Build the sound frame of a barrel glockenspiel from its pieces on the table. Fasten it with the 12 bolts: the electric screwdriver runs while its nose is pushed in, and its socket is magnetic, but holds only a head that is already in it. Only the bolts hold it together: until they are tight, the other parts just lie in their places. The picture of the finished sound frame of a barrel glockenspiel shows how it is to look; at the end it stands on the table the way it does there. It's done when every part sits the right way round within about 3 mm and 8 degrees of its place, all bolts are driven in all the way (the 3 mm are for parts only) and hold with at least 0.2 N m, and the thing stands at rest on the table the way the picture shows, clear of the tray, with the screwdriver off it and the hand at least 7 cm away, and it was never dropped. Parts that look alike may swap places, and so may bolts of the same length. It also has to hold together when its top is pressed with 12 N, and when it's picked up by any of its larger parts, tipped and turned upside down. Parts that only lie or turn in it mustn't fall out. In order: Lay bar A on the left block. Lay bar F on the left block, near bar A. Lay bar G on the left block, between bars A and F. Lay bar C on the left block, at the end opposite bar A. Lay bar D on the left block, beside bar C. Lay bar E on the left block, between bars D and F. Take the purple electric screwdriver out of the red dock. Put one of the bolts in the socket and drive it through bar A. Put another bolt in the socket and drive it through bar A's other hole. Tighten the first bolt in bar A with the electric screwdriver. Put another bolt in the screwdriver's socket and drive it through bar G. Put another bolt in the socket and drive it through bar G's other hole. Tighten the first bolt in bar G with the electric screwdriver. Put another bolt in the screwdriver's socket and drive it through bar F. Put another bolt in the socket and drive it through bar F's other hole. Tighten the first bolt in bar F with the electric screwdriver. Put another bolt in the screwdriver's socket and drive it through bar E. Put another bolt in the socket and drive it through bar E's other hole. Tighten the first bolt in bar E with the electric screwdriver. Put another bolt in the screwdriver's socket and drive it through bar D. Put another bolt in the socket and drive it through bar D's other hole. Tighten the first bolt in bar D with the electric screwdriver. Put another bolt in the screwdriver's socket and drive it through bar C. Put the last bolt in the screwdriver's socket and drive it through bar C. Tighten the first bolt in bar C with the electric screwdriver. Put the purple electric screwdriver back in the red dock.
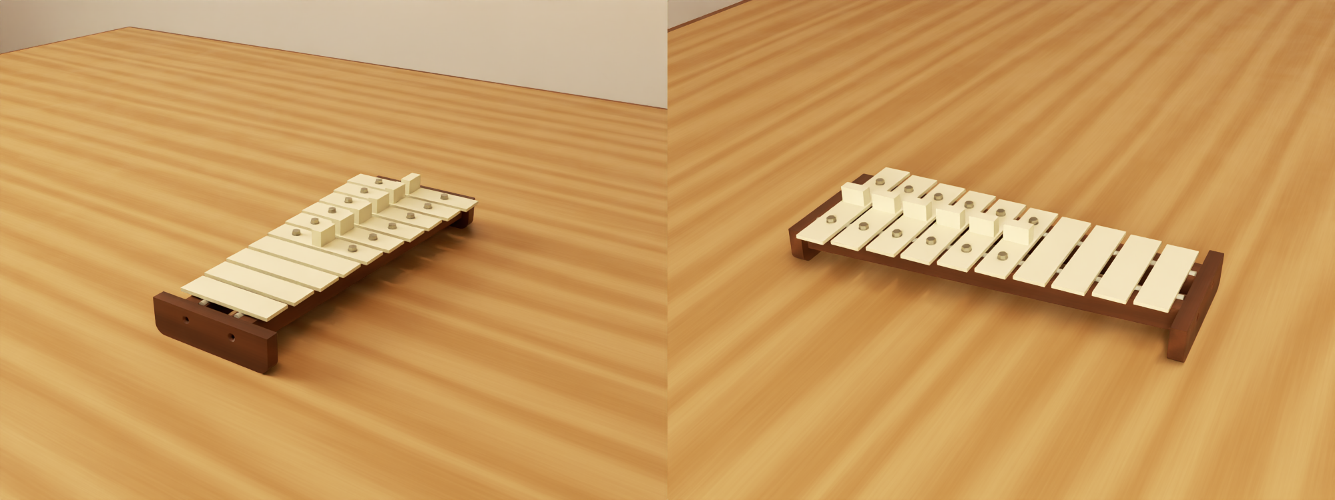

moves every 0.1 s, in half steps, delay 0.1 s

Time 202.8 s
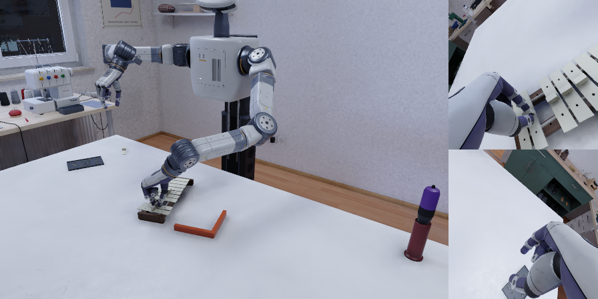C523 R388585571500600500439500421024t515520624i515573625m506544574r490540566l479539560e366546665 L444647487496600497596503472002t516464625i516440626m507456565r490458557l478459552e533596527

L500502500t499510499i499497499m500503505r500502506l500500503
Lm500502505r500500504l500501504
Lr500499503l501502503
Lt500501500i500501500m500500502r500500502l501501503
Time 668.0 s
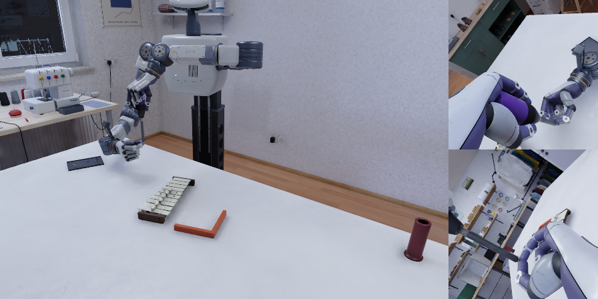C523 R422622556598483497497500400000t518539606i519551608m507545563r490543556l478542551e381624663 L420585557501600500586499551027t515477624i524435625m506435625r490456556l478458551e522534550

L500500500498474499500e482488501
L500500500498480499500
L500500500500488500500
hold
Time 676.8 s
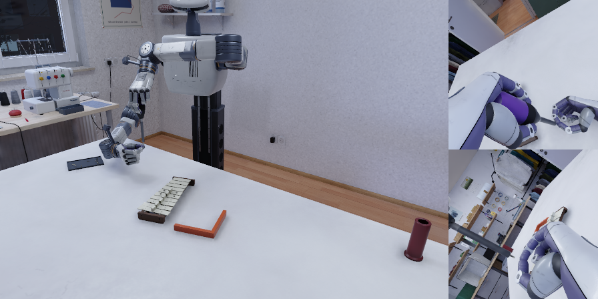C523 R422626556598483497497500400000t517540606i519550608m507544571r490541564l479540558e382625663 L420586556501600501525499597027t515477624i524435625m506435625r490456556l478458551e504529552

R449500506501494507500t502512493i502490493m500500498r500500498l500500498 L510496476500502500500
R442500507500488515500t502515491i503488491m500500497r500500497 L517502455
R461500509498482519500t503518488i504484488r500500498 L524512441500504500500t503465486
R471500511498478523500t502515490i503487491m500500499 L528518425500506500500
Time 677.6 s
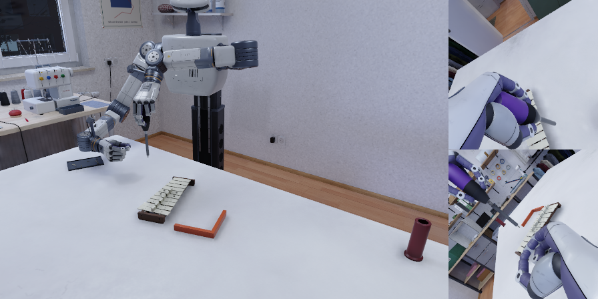C523 R405628563597512522522500403000t517541606i519553607m506544571r490540565l479539558e365614655 L431592530501600501531499595027t515477624i524435625m506435625r490456556l478458551e521535550

R453506527492476527500i499503501m500500502r500500501 L531532415500504500500e530518500
R453506527492474527500i499503500m500500502r500500501 L532534418500504500500
R455506528491474526500t500498500i500502500m500500502 L530534421497504501500
R453508527488476527500 L527534429497504501500
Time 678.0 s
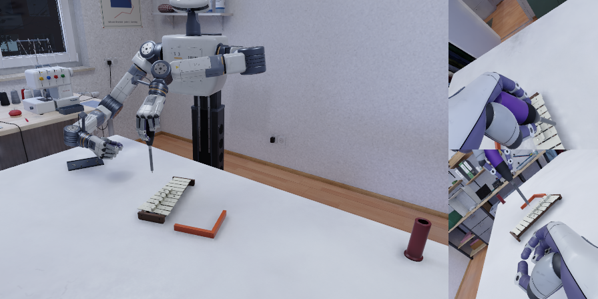C523 R394630569587533538540500408000t517537606i519557608m506544573r490540566l479539559e358607652 L437600512502600501534499594027t515477624i524435625m506435625r490456556l478458551e527540550

R454508526487476525500 L524534441499504502500
R453508527487474525500t500499500 L520532454499504502500
R454510530485474524500t500499500i499501500e475470493 L514528469
R456512531483476523500 L508520482498502499500
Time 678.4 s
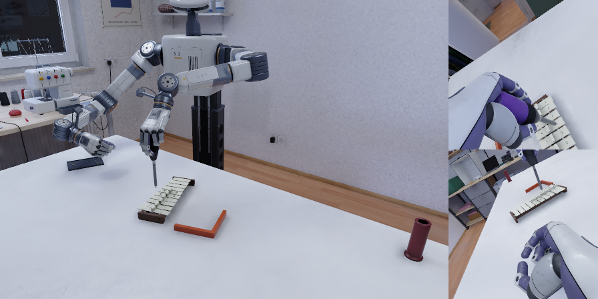C523 R384633575571552548556500417000t517536606i519558608m506544574r490540566l479539559e353601650 L442608501501600501537499593027t515477624i524435625m506435625r490456556l478458551e529545550

R453514532483476523500t500499500 L504516491
R454514530481474522500i500501500 L502510496
R455516528481474522500t500499500
R455518528480476520500 L498500499
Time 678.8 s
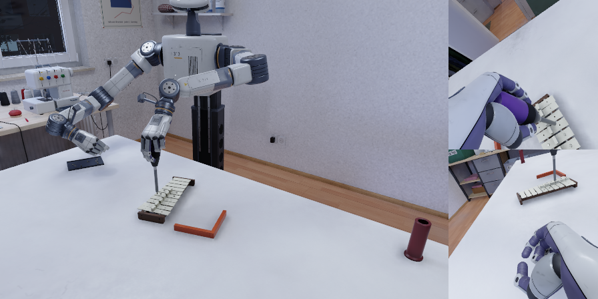C523 R373637582551569551570500429001t517536606i518559608m506544574r490540566l479539559e349597651 L442610500502600500537499593027t515477624i524435625m506435625r490456556l478458551e528546550

R456520531479476519500i500501500
R459522530479476519500
R462524527479476519500
R465526524478474516500
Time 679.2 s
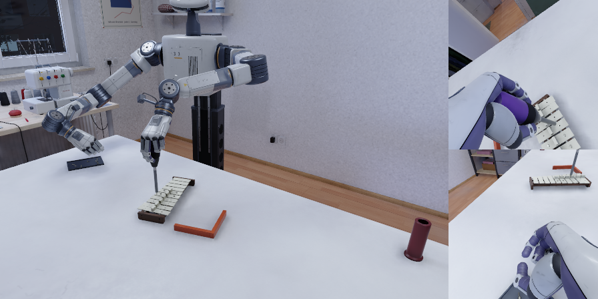C523 R363642588532583546582500442002t517535606i518559608m506544574r490540566l479539559e346595654 L442611500502600500537499593027t515477624i524435625m506435625r490456556l478458551e528547550

R467528525476474516500
R472530523477478514500
R479528517480482511500 Lt502465487
R486524511483484508500
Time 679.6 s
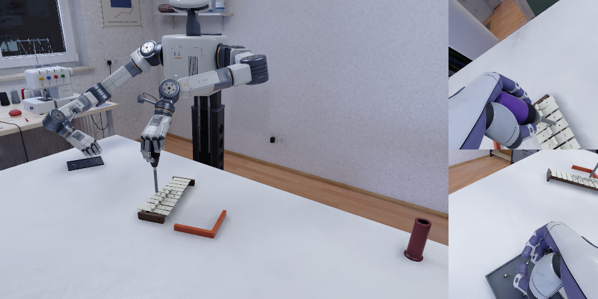C523 R356649592517592535590500457002t517535606i518559608m506544574r490540566l479539559e344595659 L442611500501600500537499593027t515477624i524435625m506435625r490456556l478458551e528547550

R492520509487488505500
R495520507492492503500
R497518503495496502500
R499512502
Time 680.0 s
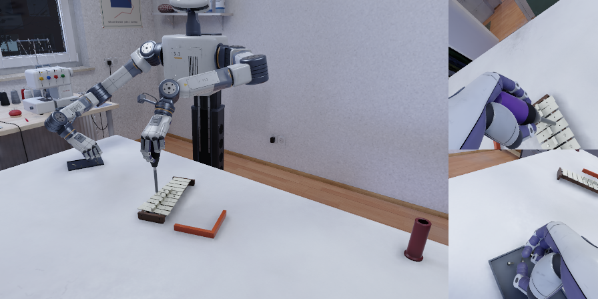C523 R354654593512595530593500463002t517535606i518559608m506544574r490540566l479539559e345596661 L442611500501600500537499593027t515477624i524435625m506435625r490456556l478458551e528547550

R499506502
hold
hold
R500500500
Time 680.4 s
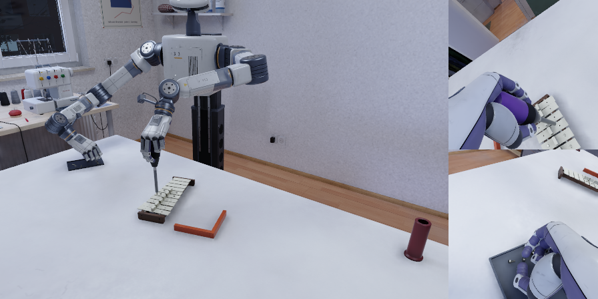C523 R354654593512595529593500463002t517535606i518559608m506544574r490540566l479539559e345596661 L442611500501600500537499593027t515477624i524435625m506435625r490456556l478458551e528547550

hold
hold
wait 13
Lt503465486
hold
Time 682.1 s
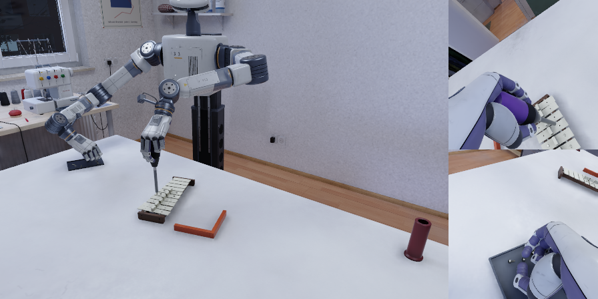C523 R354654593512595529593500463002t517535606i518559608m506544574r490540566l479539559e345596661 L442611500502600500537499593027t515477624i524435625m506435625r490456556l478458551e528547550

hold
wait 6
L501498503
L500500504
L498504505e498496499
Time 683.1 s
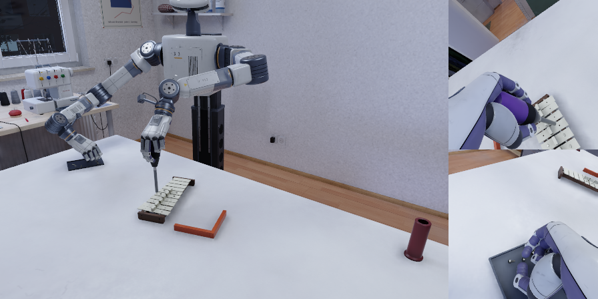C523 R354654593512595529593500463002t517535606i518559608m506544574r490540566l479539559e345596661 L442611500501600500537499593027t515477624i524435625m506435625r490456556l478458551e528547550

L498508505
L498508505
L498508504
L499506502
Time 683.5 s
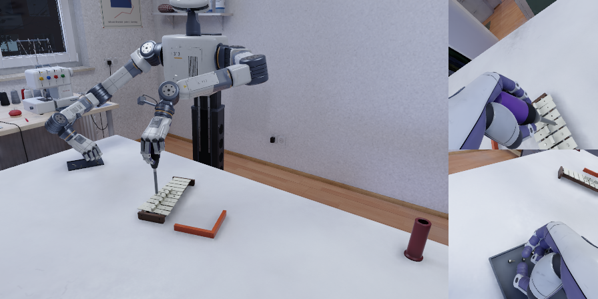C523 R354654593512595529593500463002t517535606i518559608m506544574r490540566l479539559e345596661 L442613501501600500537499593027t515477624i524435625m506435625r490456556l478458551e528547550

L502504501
L502504501
hold
L500500500
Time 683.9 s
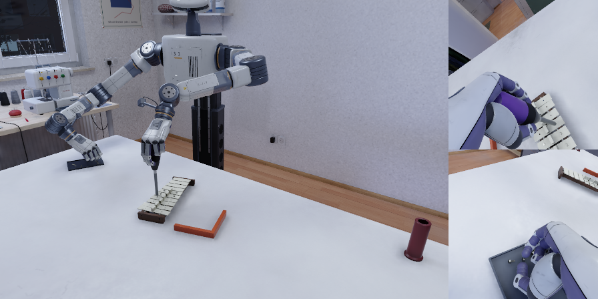C523 R354654593512595529593500463002t517535606i518559608m506544574r490540566l479539559e345596661 L442614501501600500537499593027t515477624i524435625m506435625r490456556l478458551e528548550

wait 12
L496500498
hold
L496498500
hold
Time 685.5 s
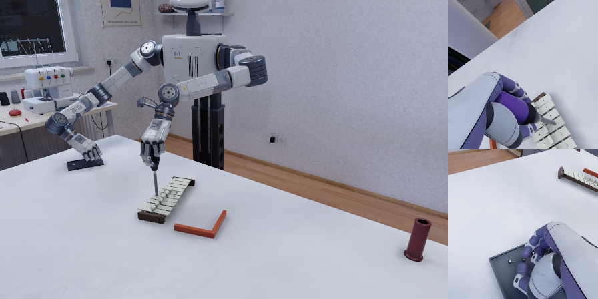C523 R354654593512595529593500463002t517535606i518559608m506544574r490540566l479539559e345596661 L441615501502600500537499593027t515477624i524435625m506435625r490456556l478458551e527548550

hold
hold
L504498502
hold
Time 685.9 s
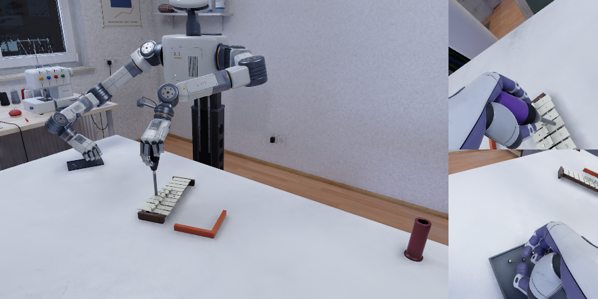C523 R354654593512595529593500463002t517535606i518559608m506544574r490540566l479539559e345596661 L441614501502600500537499593027t515477624i524435625m506435625r490456556l478458551e527548550

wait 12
L502498501
L502500501
hold
L500500500
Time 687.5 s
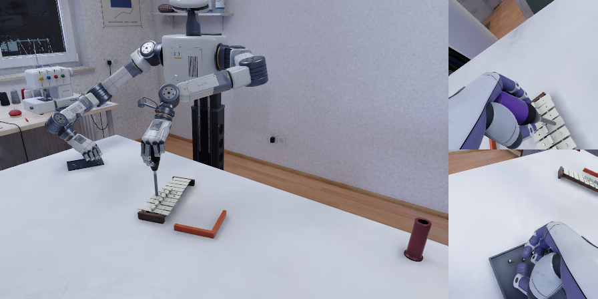C523 R354654593512595529593500463002t517535606i518559608m506544574r490540566l479539559e345596661 L442615501501600500537499593027t515477624i524435625m506435625r490456556l478458551e528548550

L499500502
L499500502
L499500502
hold
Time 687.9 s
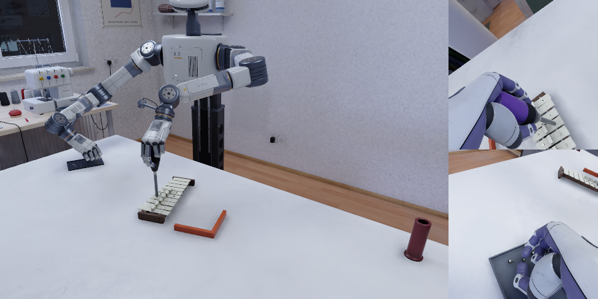C523 R354654593512595529593500463002t517535606i518559608m506544574r490540566l479539559e345596661 L442615501501600500537499593027t515477624i524435625m506435625r490456556l478458551e528549550

hold
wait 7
L500498500502500501500
hold
hold
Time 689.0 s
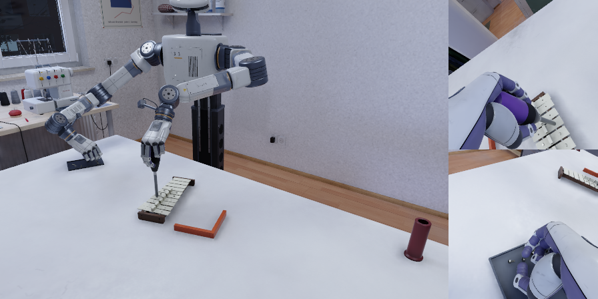C523 R354654593512595529593500463002t517535606i518559608m506544574r490540566l479539559e345596661 L442616501501600501537499593027t515477624i524435625m506435625r490456556l478458551e528549550

hold
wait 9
L502498501
L503500499
L505500498
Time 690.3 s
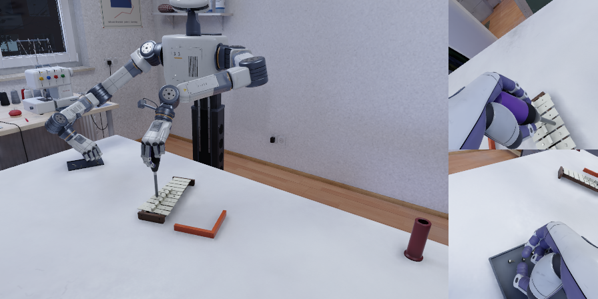C523 R354654593512595529593500463002t517535606i518559608m506544574r490540566l479539559e345596661 L442616501501600501537499593027t515477624i524435625m506435625r490456556l478458551e528549550

L506498496
hold
hold
L500500500
